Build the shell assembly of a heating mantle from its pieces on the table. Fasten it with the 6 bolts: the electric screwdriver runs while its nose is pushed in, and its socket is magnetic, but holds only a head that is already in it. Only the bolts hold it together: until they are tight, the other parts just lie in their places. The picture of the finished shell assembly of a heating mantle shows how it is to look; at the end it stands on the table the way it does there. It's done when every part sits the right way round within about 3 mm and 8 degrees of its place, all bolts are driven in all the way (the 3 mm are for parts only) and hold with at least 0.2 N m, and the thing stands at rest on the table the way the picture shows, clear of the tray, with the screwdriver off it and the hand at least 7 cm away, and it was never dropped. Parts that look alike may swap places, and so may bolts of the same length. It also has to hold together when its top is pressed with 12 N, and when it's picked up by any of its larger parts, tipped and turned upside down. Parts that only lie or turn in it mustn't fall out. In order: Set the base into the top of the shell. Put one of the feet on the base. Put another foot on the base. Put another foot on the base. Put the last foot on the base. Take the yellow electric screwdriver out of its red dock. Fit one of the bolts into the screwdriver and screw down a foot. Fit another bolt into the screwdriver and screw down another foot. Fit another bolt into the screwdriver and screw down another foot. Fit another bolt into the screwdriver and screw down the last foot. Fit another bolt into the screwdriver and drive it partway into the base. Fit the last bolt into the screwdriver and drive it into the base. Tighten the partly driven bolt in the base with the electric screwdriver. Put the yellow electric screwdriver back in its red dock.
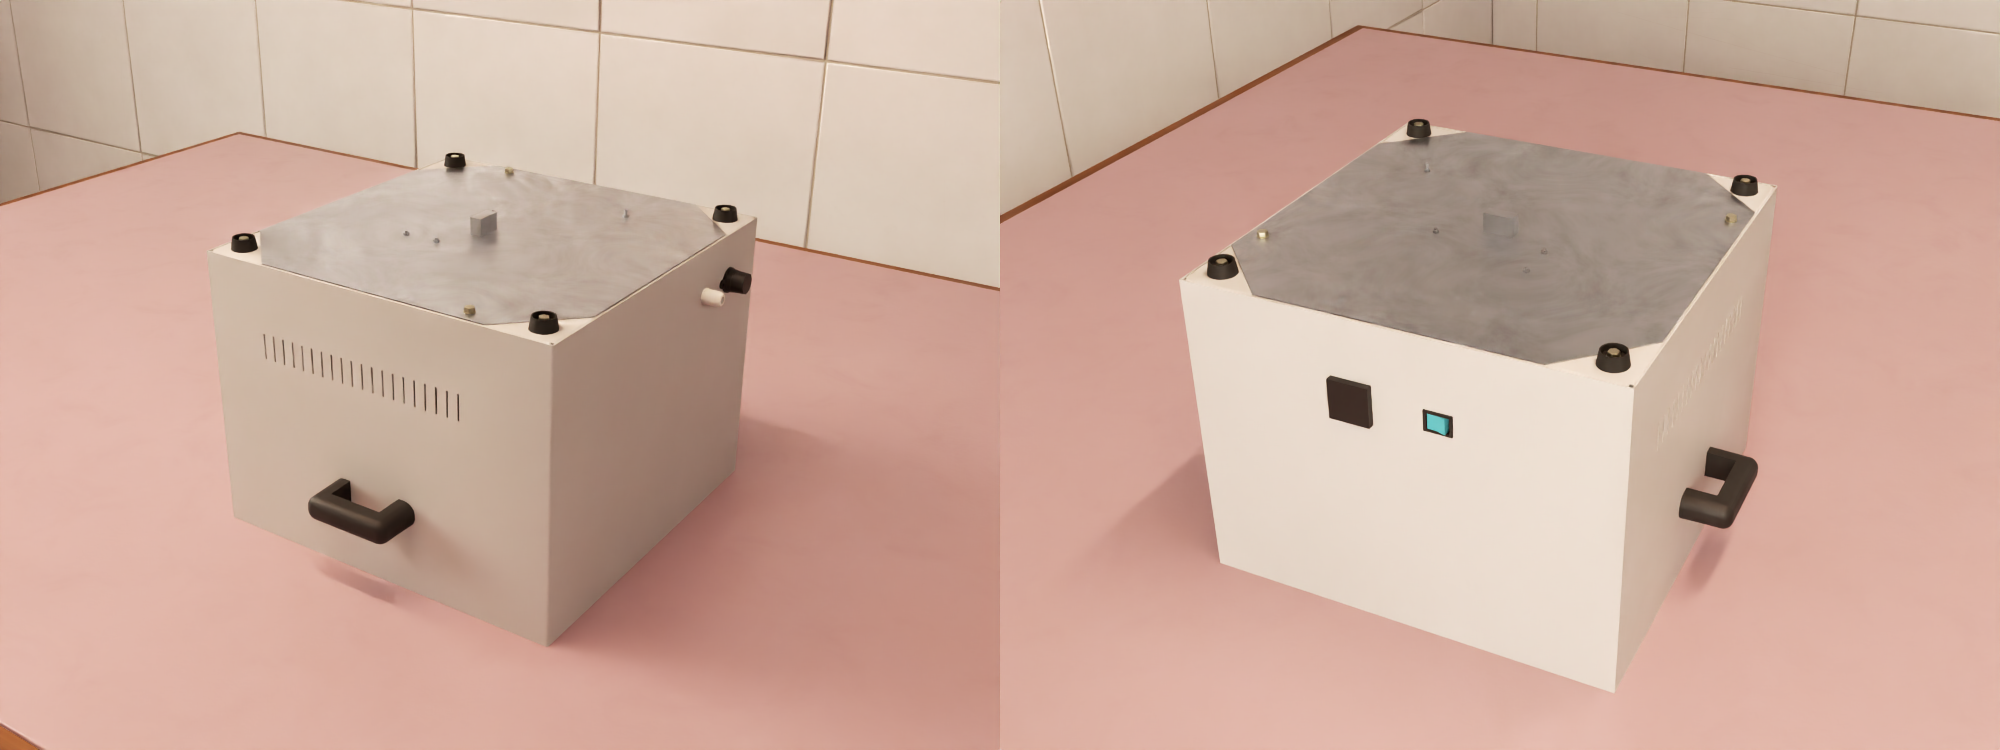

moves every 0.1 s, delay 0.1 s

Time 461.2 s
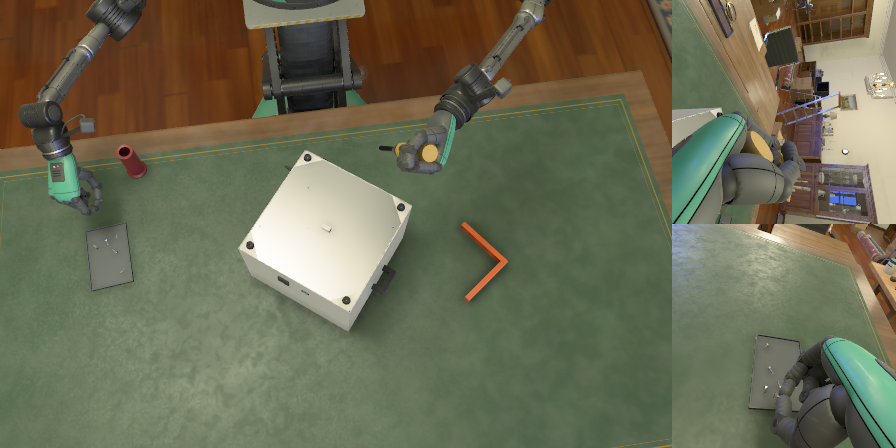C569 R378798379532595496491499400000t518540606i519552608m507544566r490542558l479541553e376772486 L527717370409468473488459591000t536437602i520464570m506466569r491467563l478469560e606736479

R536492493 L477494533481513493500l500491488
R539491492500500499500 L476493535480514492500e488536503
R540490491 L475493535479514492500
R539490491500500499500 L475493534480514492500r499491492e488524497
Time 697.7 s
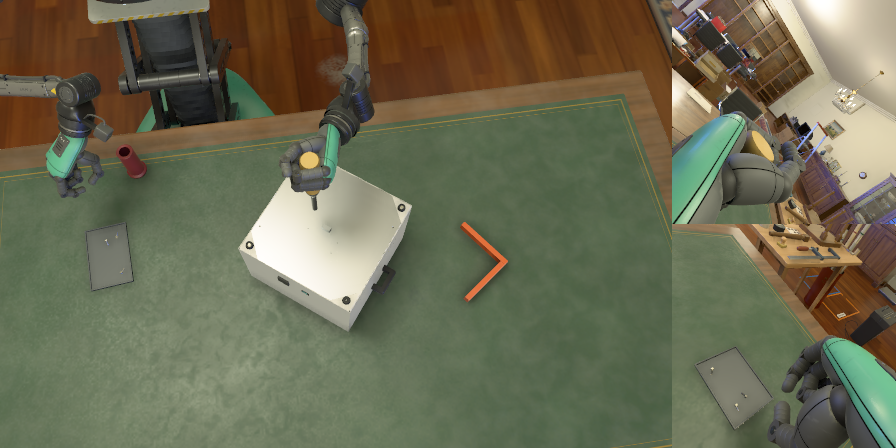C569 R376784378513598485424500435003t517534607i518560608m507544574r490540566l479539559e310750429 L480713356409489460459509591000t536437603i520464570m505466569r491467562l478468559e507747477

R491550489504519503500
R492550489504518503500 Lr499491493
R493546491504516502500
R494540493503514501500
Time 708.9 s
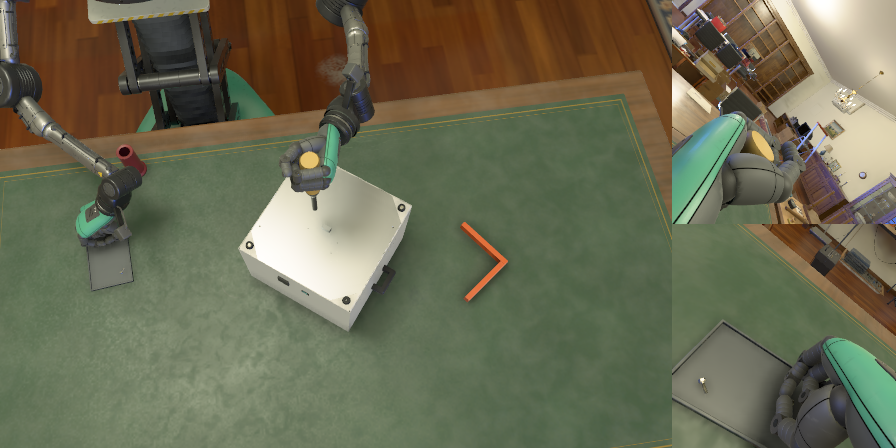C569 R373820363503599490404500471000t518540606i519553608m506544566r490541559l479540553e331763431 L480713356409489460459509591000t536437603i520464570m505466569r491467563l478468559e507747477

Rr500501500
hold
hold
hold
Rl500500501
hold
hold
hold
hold
hold
hold
Ll500490489
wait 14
Ll500491489
hold
hold
hold
hold
hold
hold
Ll499491490
hold
hold
hold
hold
hold
Ll500490490
hold
hold
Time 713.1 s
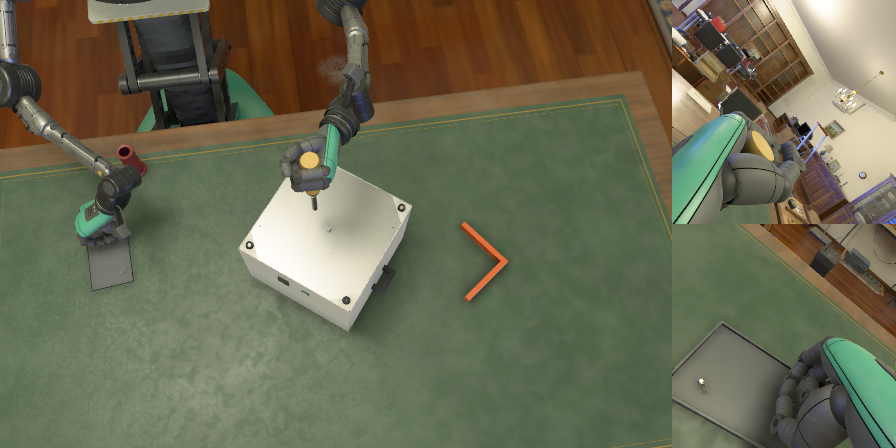C569 R373820363502599490404500471000t518540606i519553608m506544566r490542559l478541554e331763431 L480713356409489460459509591000t536437603i520464570m505466569r491467563l478468559e507747477

hold
R500499500
R500494500500501500500
R499486500500503500500
R499473500500510500500
R500461500500518500500e508477486
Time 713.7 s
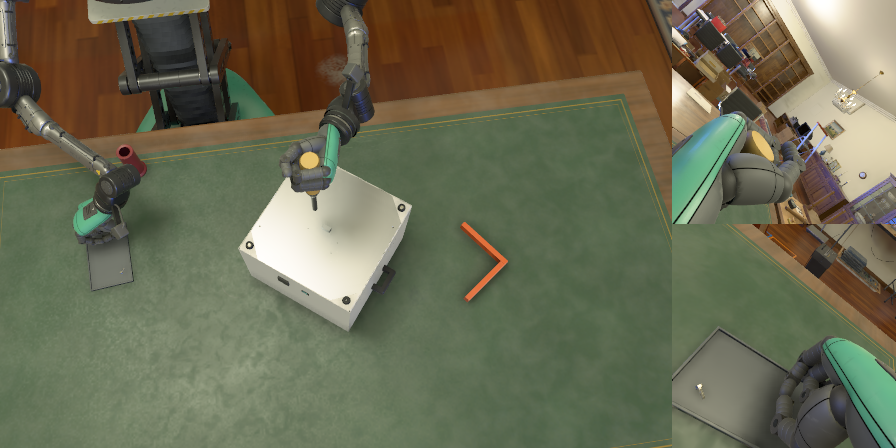C569 R373816363502599490403499475000t518540606i519553608m506544566r490542559l478541554e331762430 L480713356409489460459509591000t536437603i520464570m505466569r491467563l478468559e507747477

R497463502500522500500e503459478
R490474503500524500500e497453478
R489501503501524500500e507474489
R495528502501524500500
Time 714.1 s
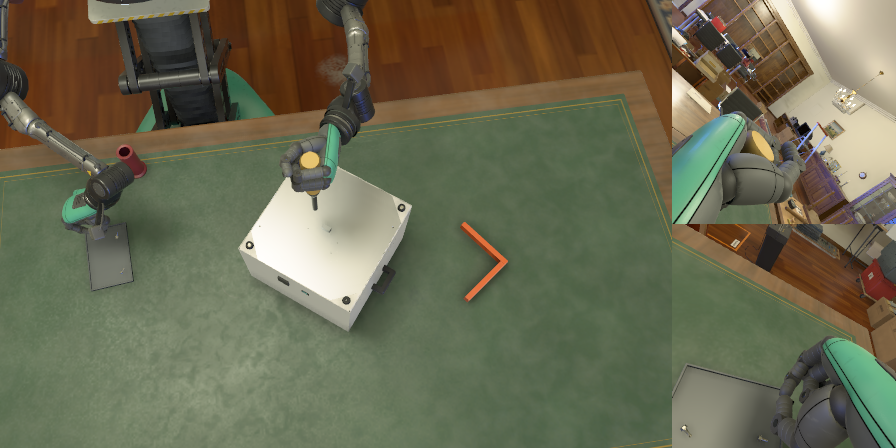C569 R370805364499599489401500510000t518540606i519553608m506544566r490542559l478541554e334747423 L480713356409489460459509591000t536437603i520464570m505466569r491467563l478468559e507747477

R500541501501522500500 Ll500491489
R500539500500519500500
R499528500499512500500
R499517500
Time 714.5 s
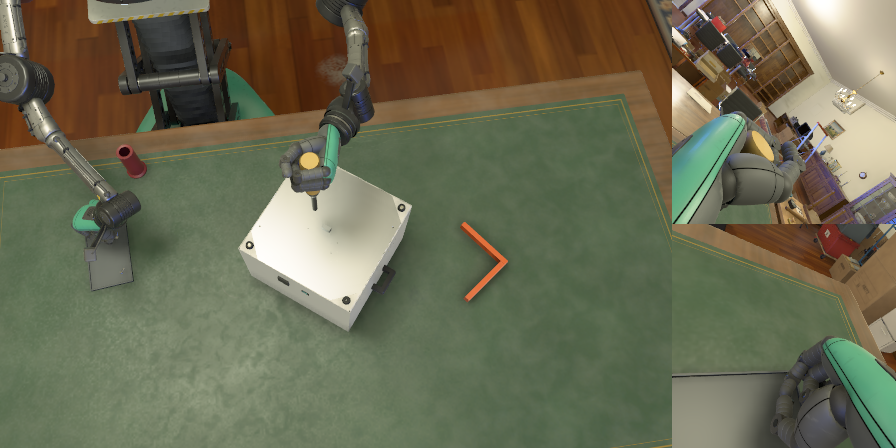C569 R370820364496599491407500536000t518540606i519553608m506544566r490542559l478541554e347751425 L481713356409489460459509591000t536437603i520464570m505466569r491467563l478468559e507747477

R499507500
hold
hold
Rt500502499
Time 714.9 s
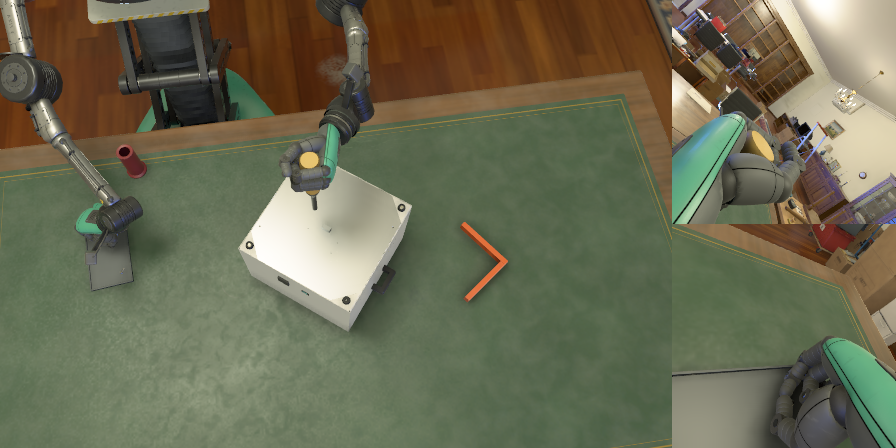C569 R370822364496599490407500536000t518540606i519553608m506544566r490542559l478541554e349752426 L480713356409489460459509591000t536437603i520464570m505466569r491467563l478468559e507747477

hold
Lr499491493
hold
hold
hold
R500500501 Lr500491493
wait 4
R500500500
R500502500
R500502500
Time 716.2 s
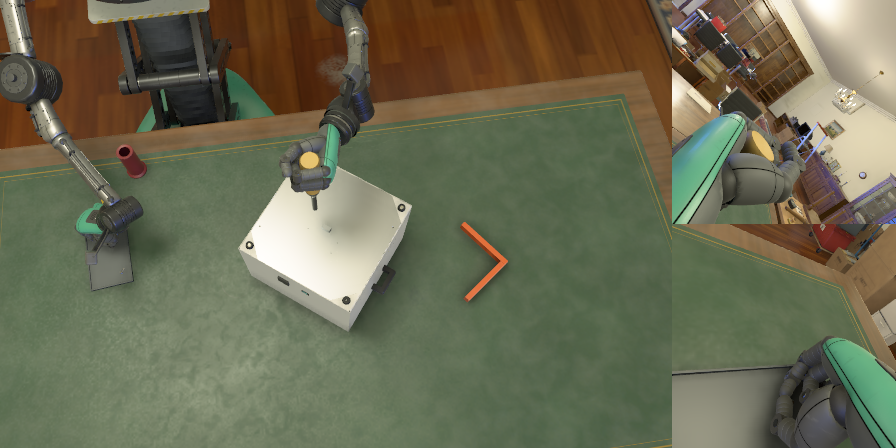C569 R370823364496599490407500536000t518540606i519553608m506544566r490542559l478541554e349752426 L480713356409489460459509591000t536437603i520464570m505466569r490467563l478468559e507747477

R500503501
Lm500490491l500491490
R500499500
hold
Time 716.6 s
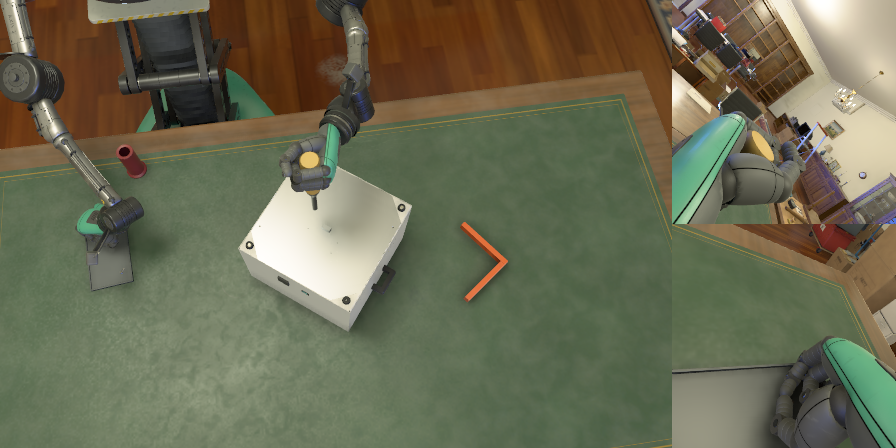C569 R370823364496599490407500536000t518540606i519553607m506544566r490542559l478541554e349752426 L480713356409489460459509591000t536437603i520464570m506466569r490467563l478468559e507747477

hold
hold
hold
Li500492486
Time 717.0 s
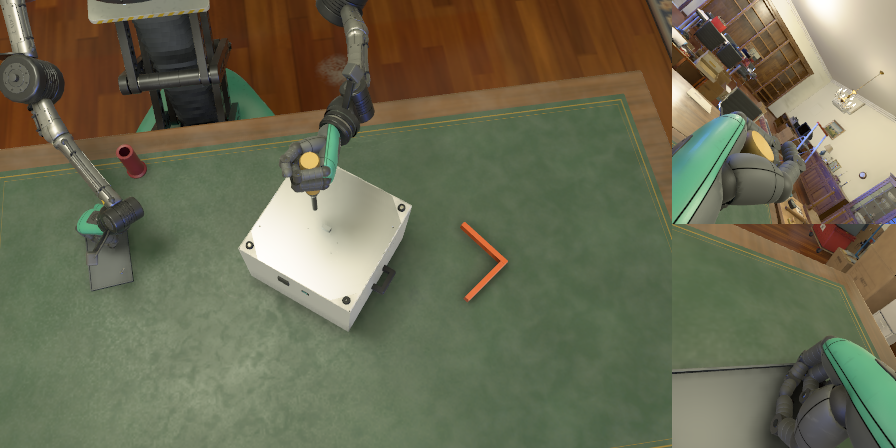C569 R370823364496599490407500536000t518540606i519553608m506544566r490542559l478541554e349752426 L480713356409489460459509591000t536437603i520464570m506466569r490467563l478468559e507747477

hold
Rt500501500i500499499
Rt500501500i500499500 Lr501491493
Rt500499500i500501500 Li501492486
Rt500498500i500502500
Rt500497500i500503500
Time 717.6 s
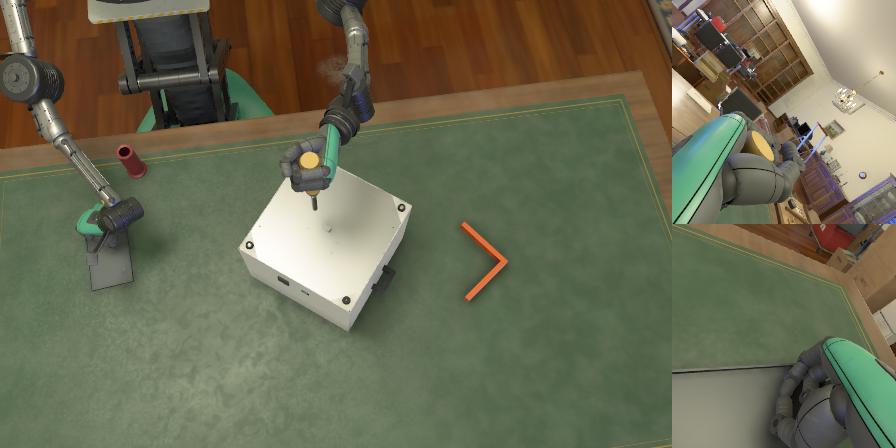C569 R370823364496599490407500536000t518540606i519553608m506544566r490542559l478541554e349752426 L480713356409489460459509591000t536437603i519464570m506466569r491467563l478468559e507747477

Rt500495500i499506500m500500502r500500502l500500501
Rm500499505r500499504l501498503 Lr500491493
Rt500498500r500498503
Rm500500502r500500502l500499502
